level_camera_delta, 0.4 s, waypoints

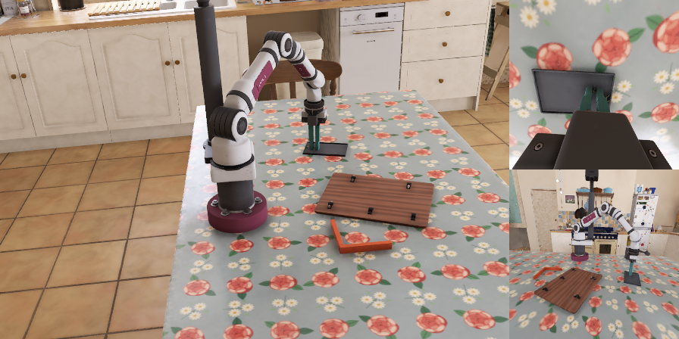R 159 804 1714, 0 100 1, -96 -1 28, 8. Camera 819, -3 46 89, 100 7 0

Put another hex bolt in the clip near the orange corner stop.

R501497500500499500492
